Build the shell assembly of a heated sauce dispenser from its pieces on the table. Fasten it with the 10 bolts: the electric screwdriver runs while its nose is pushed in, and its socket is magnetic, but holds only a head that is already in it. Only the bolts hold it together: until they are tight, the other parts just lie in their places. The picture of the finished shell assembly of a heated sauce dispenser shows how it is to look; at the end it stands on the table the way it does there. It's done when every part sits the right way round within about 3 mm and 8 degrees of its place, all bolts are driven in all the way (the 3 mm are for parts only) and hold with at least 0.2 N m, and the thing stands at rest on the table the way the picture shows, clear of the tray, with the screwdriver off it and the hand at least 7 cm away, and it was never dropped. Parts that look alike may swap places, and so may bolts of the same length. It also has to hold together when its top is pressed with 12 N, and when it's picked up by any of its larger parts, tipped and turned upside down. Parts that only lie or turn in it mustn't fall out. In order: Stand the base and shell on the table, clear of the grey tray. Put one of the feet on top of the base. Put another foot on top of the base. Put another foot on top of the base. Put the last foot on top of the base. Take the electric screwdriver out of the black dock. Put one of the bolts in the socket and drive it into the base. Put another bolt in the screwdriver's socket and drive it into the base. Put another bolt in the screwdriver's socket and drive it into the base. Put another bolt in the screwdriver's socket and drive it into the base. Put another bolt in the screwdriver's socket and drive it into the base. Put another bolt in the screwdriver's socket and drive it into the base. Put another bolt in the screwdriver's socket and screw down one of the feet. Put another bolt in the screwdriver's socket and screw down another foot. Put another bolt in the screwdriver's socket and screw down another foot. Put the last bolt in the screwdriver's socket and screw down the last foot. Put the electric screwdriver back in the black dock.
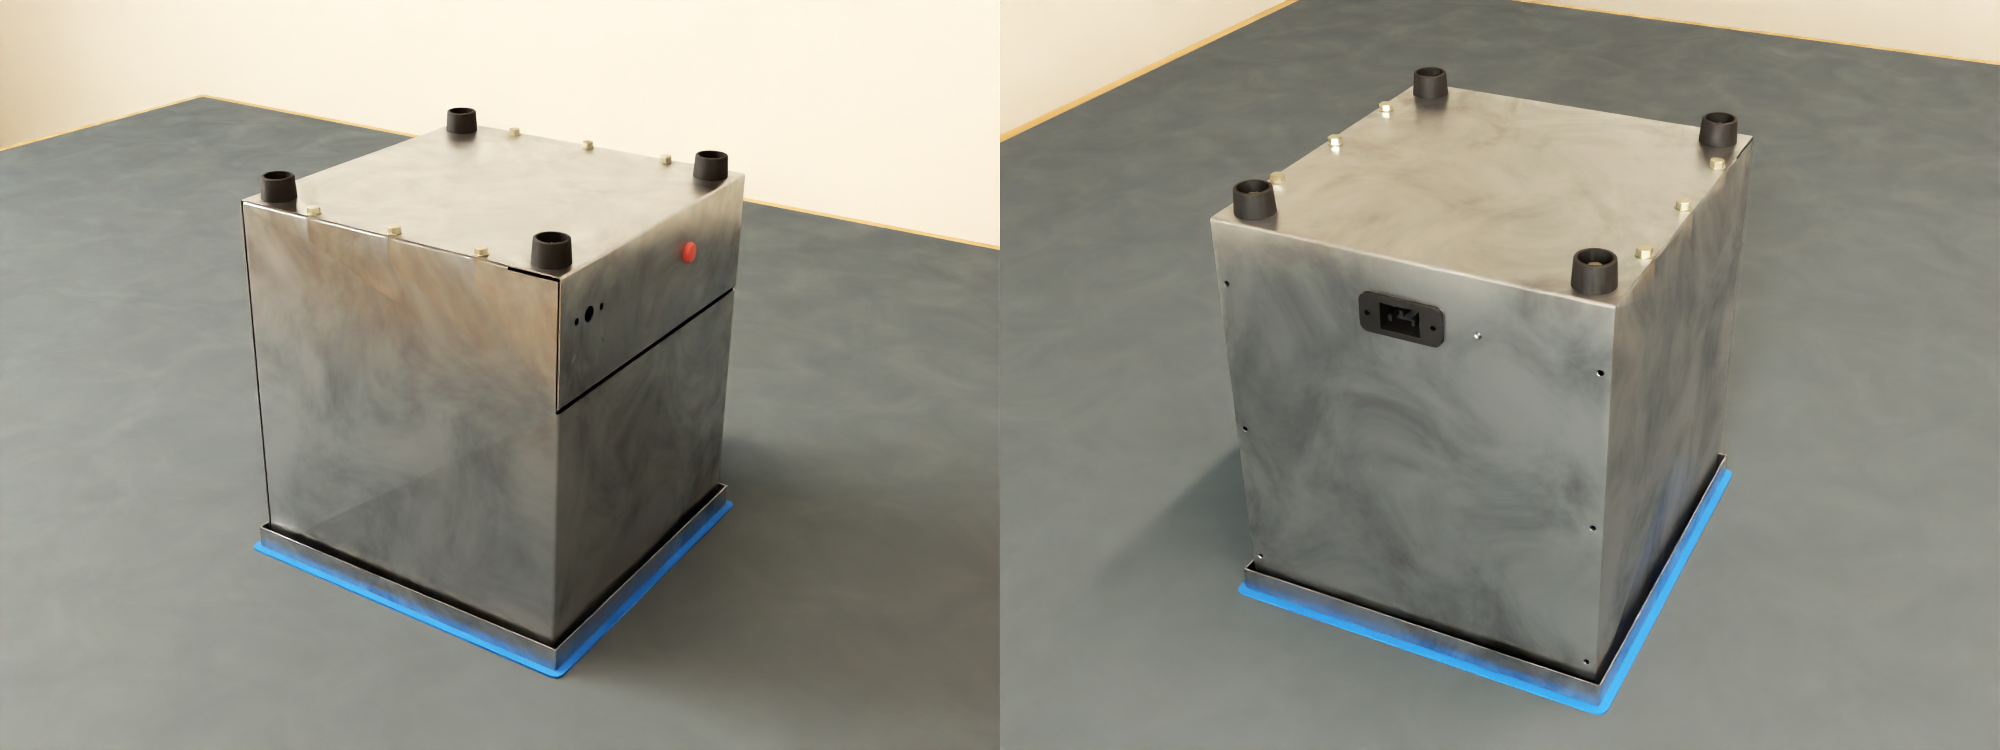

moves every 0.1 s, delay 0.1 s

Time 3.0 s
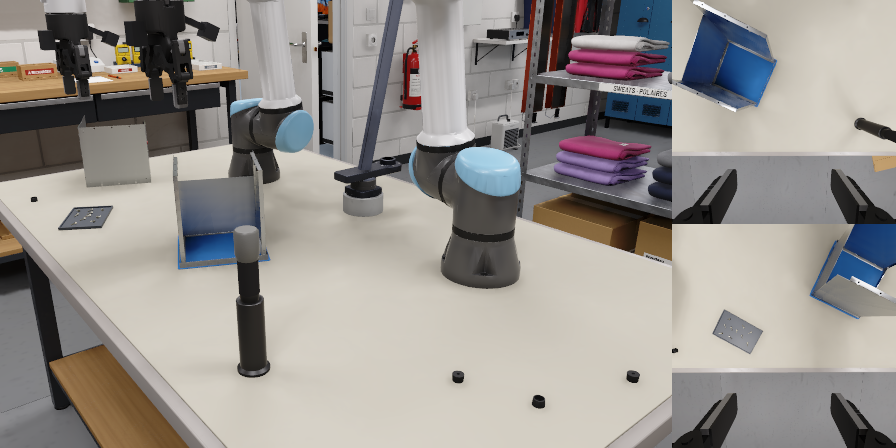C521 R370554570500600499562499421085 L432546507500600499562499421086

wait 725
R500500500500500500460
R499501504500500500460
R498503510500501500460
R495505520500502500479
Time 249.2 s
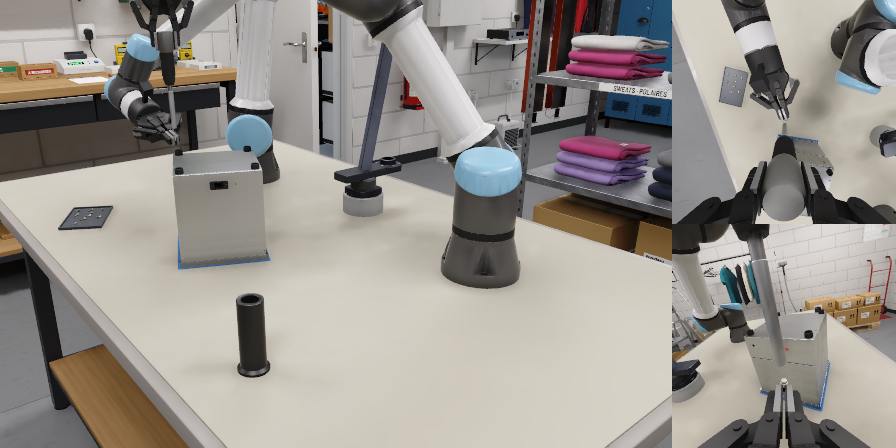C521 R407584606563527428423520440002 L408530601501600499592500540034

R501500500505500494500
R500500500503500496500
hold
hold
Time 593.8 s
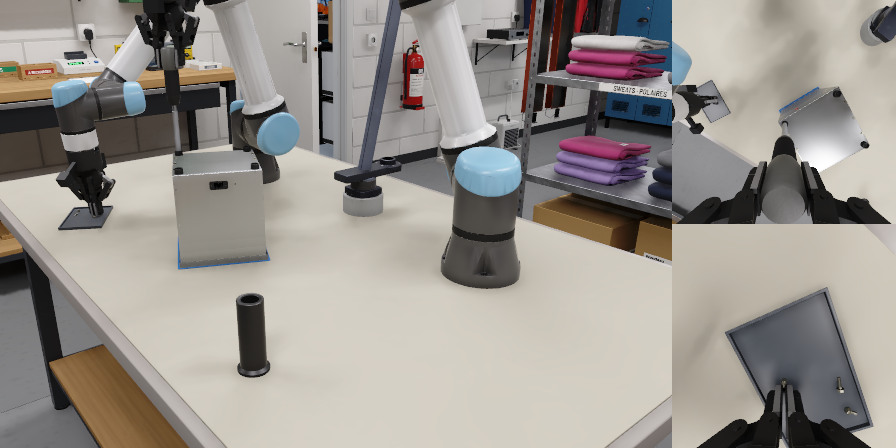C521 R356628607505600506403503526003 L417536572499600498595501469034

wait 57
R500500500 L500501500
R501495500 L500503500
R502486500499499499500 L500504500
R506475499496498498500 L500505500
R514469499490496495500 L500506500
R526470499481492492500
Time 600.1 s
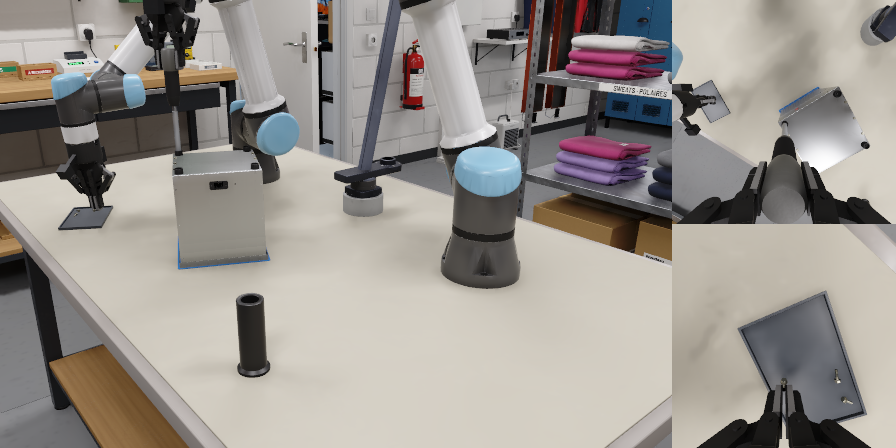C521 R357623606506600503403505524003 L417537572499600498595501469034

R534473499475490489500
R537473499473489488500
R537474499472489488500
R538474499472489487500
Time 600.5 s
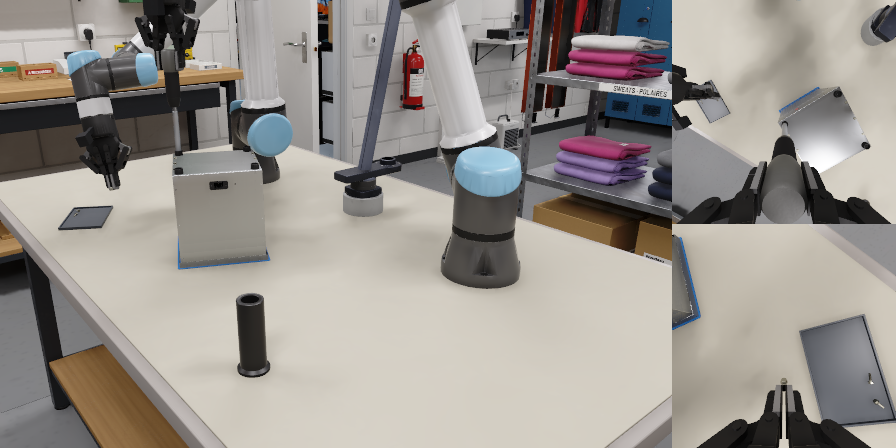C521 R370610606521594473403523506003 L417537572499600499595501469034

R539474500473489487500 L500504500
R538474500473489487500
R538474499472489487500 L500504500
R538473499472489487500
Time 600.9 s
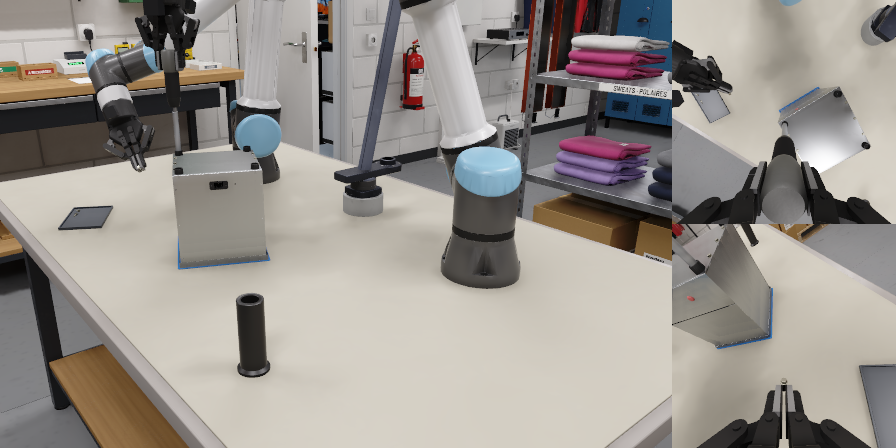C521 R387598606542572444409535478003 L417538572499600499595501469034

R536474500473489487500
R531477500476490489500 L500504500
R525481500481492491500
R517487500487494493500
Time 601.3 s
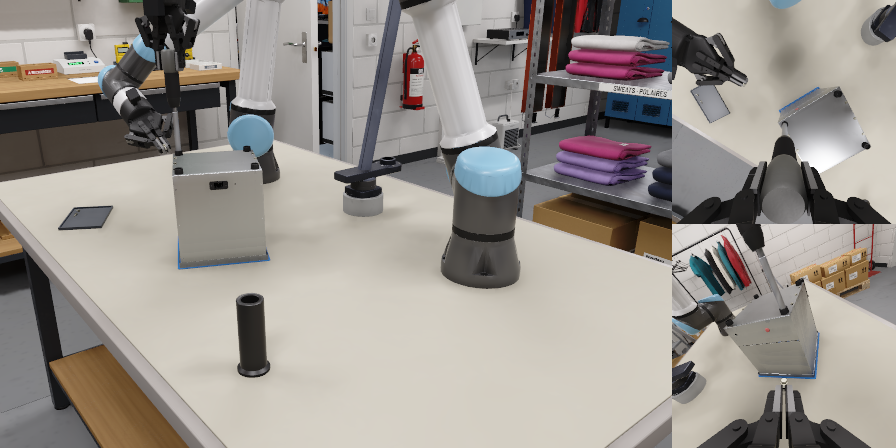C521 R403587606560540430420535451003 L417538572499600498595501469034

R509493501492496495500 L500504500
R504497501
R501499500
R500500500500499499500 L500504500
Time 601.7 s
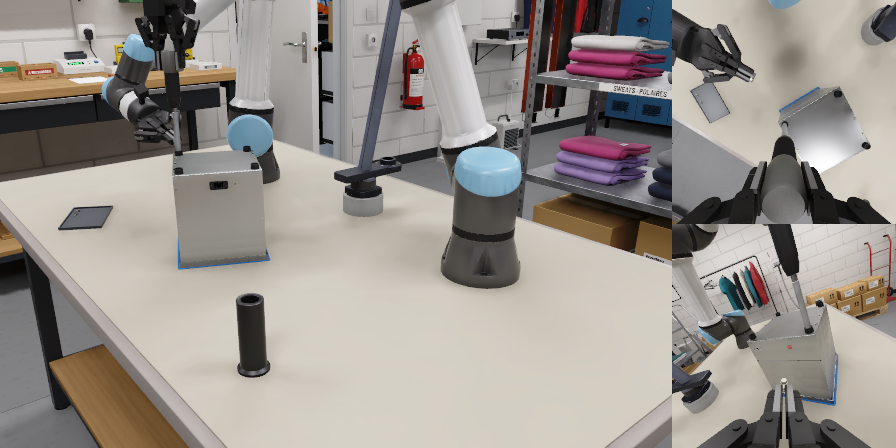C521 R408584606565527429425533443003 L417538572499600498595501469034

R500500500
hold
L500504500
hold
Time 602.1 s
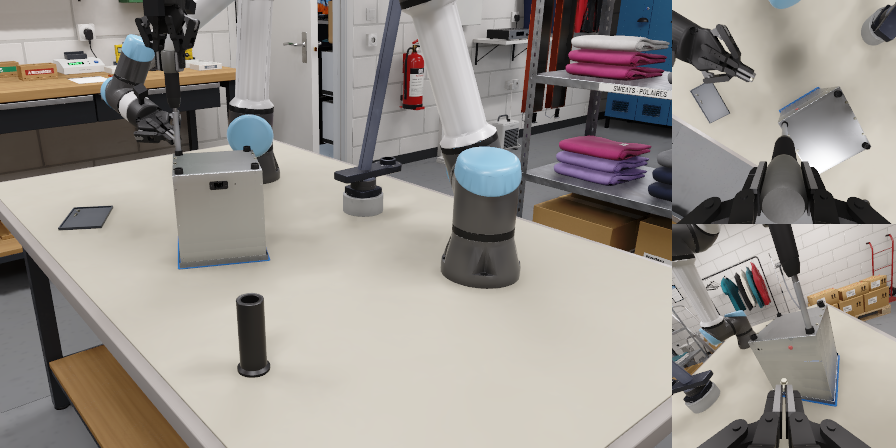C521 R408583606566526430426533442003 L417538572499600498595501469034

L500504500
hold
hold
L500504500
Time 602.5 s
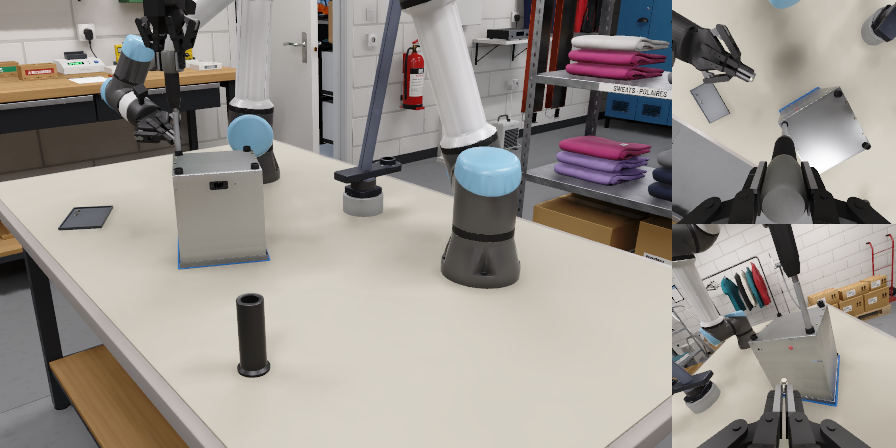C521 R408583606566526430426534442003 L417538572499600498595501469034

hold
hold
L500504500
hold
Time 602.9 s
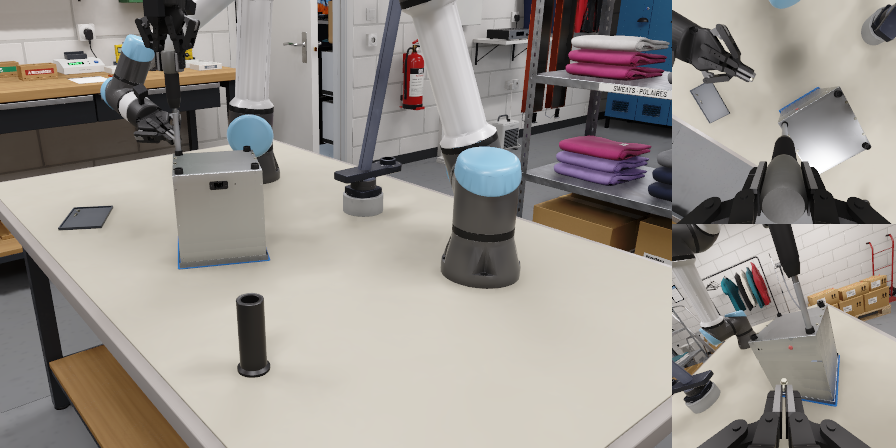C521 R408583606566526430426534442003 L417538572499600498595501469034

hold
L500504500
hold
hold
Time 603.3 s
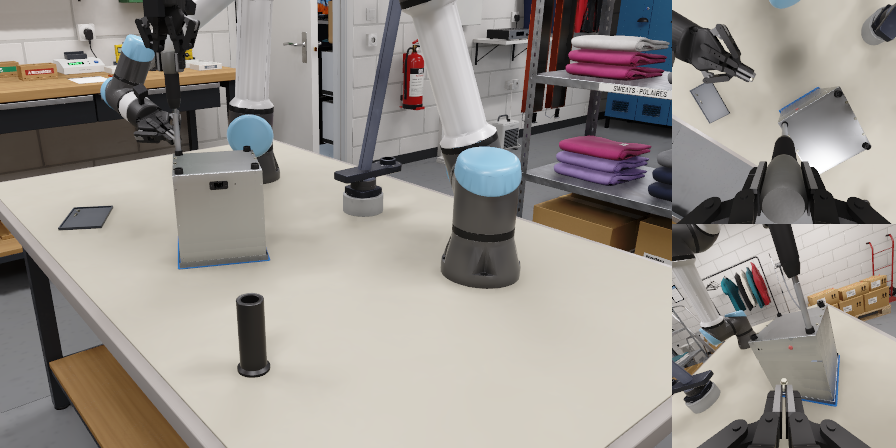C521 R408583606566526430426534442003 L417538572499600498595501469034

L500504500
hold
hold
L500504500
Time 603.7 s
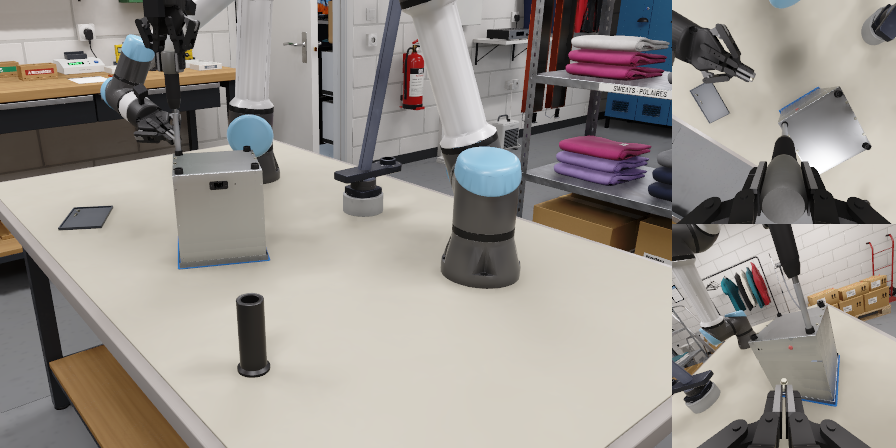C521 R408583606566526430426534442003 L417538572499600498595501469034

hold
hold
hold
hold
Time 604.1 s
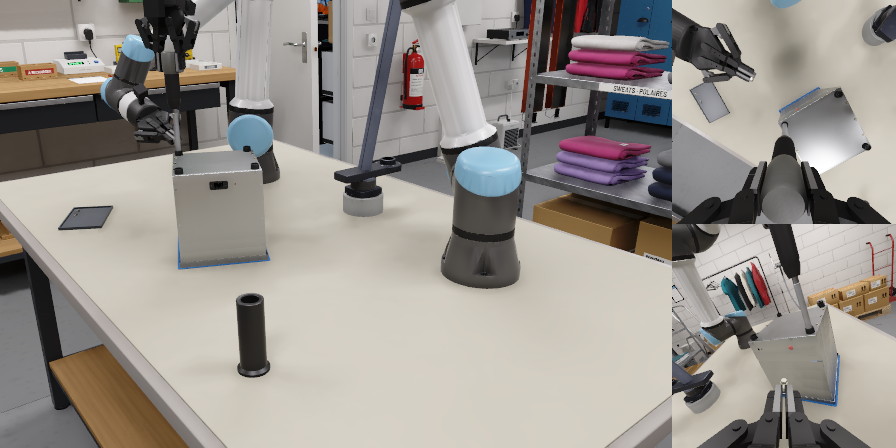C521 R408583606566526430426534442003 L417538572499600498595501469034

L500504500
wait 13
L500503500
L500500500
L500496500
L500493500
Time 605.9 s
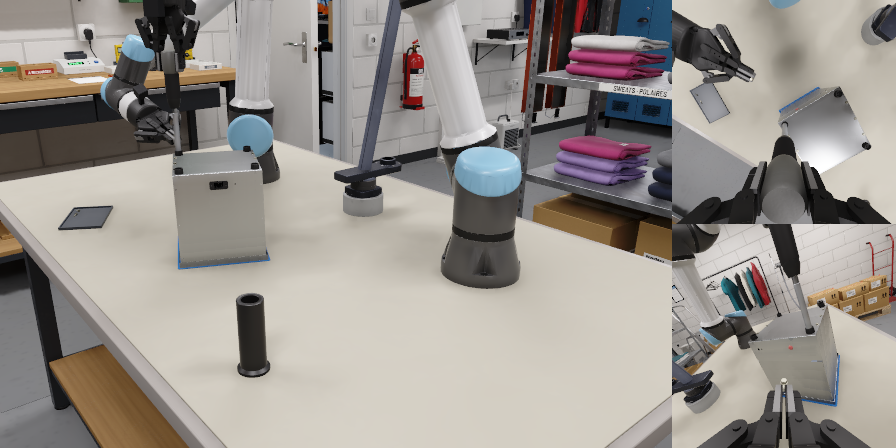C521 R408583606566526430426534442003 L417538572499600498595501469034

L500486499
L499478498
L499479498
L499485499
